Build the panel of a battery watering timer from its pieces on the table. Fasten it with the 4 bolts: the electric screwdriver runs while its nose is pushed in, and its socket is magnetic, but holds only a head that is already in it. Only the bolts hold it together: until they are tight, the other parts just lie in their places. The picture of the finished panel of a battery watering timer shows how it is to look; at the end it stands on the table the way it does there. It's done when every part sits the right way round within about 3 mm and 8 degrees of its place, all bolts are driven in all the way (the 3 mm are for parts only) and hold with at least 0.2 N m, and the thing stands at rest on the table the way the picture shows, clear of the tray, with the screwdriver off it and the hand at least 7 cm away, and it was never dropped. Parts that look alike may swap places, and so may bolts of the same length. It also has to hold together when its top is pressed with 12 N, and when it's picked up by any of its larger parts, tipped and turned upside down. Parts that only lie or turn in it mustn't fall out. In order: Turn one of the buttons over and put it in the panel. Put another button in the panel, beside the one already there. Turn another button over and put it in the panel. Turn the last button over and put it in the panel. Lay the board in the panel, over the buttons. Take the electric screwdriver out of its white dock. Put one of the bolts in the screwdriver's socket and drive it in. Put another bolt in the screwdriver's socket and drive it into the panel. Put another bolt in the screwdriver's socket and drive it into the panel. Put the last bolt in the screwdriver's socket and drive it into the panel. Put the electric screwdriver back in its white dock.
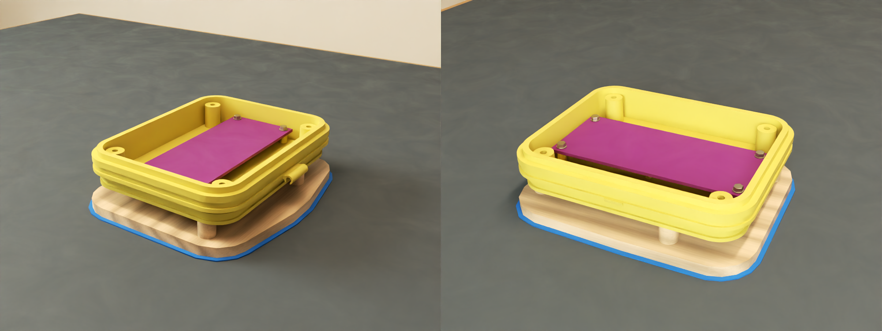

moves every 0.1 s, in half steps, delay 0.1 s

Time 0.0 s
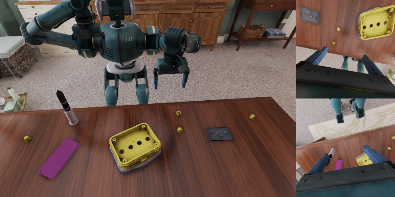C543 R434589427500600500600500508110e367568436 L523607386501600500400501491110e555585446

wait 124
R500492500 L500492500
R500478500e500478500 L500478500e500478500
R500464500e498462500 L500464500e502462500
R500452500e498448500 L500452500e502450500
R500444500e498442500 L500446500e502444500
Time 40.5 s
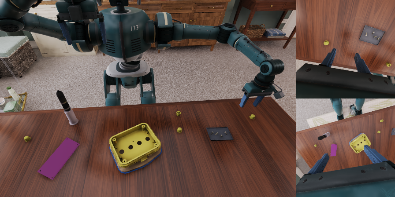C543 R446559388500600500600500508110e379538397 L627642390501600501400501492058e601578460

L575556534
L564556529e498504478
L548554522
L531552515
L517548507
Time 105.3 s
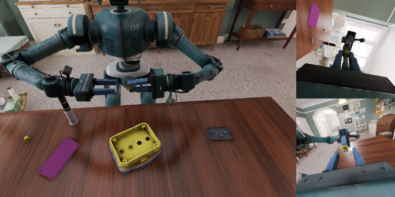C543 R471590366600502508508500400043e354590404 L479590367400503493497400500021e580611426

R512498501 L486498499
R504500500 L494500502500500500500
Le504496500
hold
hold
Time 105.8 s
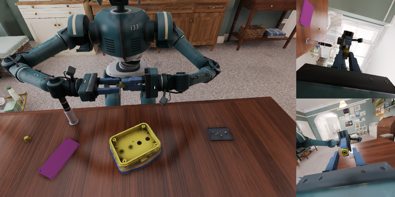C543 R474590366600501507507500400043e355591404 L476589367400502492498400500021e579610425

hold
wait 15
R502500502498500500500 L500500498506500500500
R504500502494500500500 L500500498512500501500
R508502505490500499500 L502500500516500501500
R510504505486500499500 L502500500516500501500
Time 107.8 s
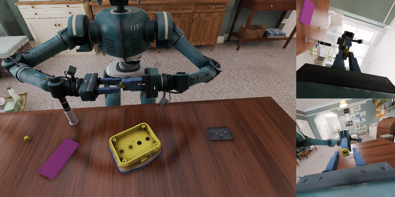C543 R474590367600501508508496400043e355591403 L476590367400502493499400493021e579610424

R508504505486500499500
R506502502490500499500e502498496
hold
hold
L500500500
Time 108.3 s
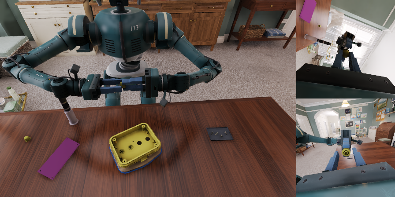C543 R476590367600501508508489401043e356592403 L476590367400502493499401489021e580610424

R500500500500500500477
hold
hold
hold
hold
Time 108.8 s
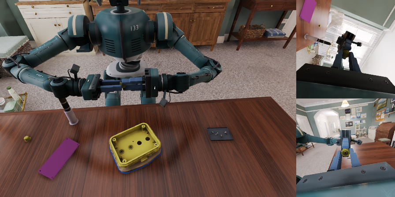C543 R476590367600501507507489401025e356592403 L476590367400502493499401489021e580610424

hold
R500500502500498500494
hold
hold
R500500502500500500500
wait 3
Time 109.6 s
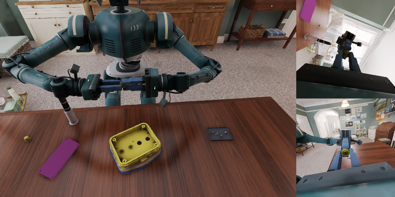C543 R476590367600501507507489401025e356592403 L476590367400502493499401489021e580610424

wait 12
L500500498500498500514
hold
hold
hold
R498504500500500502500 L506500500
R496508498498500504500 L514500501
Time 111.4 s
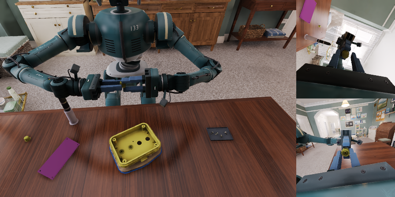C543 R476590367600501508508489401025e356591403 L476590367400502492499401489035e580610425

R498516496495500512500 L532500503
R501530492492500521500 L552500504e523492532
R505544488489498533500 L570500506
R513558487486498543500 L582502507
R519568484484498549500 L586502505e524502546
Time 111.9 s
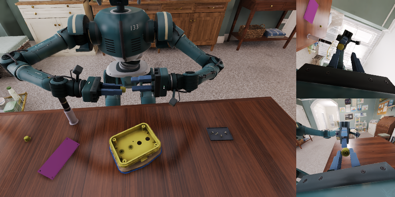C543 R476598365598520508511484402025e358582399 L489590368400502492499401489035e586608433

R521570484484496553500 L590500505e516510543
R520572482483494555500 L578500504
R520572482483492555500 L556500505e504510522
R521572484486492553500 L532498503
R519570484486492553500
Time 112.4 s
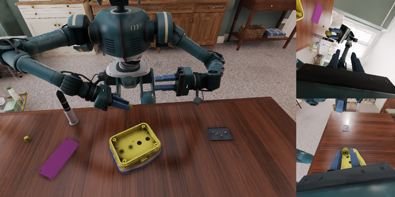C543 R481617361577563507526479406025e375563389 L508590369400502492499401489035e589610441

R517568483486490553500e609438473
R517566483486490553500
R517566483487488555500 L500500500
R515564483489488555500
R513564485492488551500
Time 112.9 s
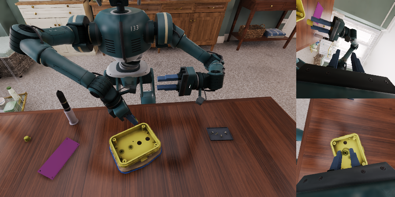C543 R486635356537593503544485412025e405553383 L509590369400502492499401489035e589610441

R513562485492488548500
R511560489495490540500
R511558493496492530500e570544500
R504556494497496518500
R502552496499498508500e520546496
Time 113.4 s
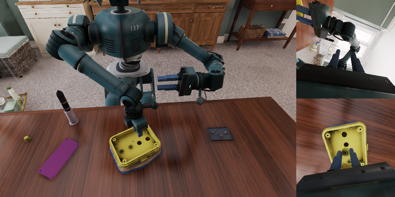C543 R489651353502600500555499416025e428562383 L509589369400502492499401489035e589610441

R500542498e502542494
R500528500
R498514500e496518498
hold
R500500500
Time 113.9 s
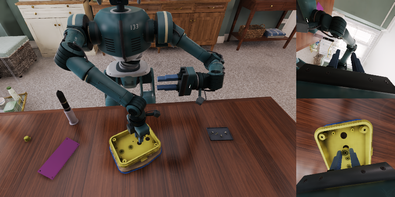C543 R488659353500600500555500417025e428569382 L508590369400502492499401489035e589611441

hold
hold
hold
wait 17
R500502500
R500504500
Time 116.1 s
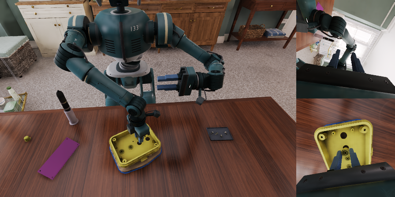C543 R488659353500600500555500417025e428569382 L509590369400502492499401489035e589611441

R500506500
R500508500
R500510500
R500512500
R500512498
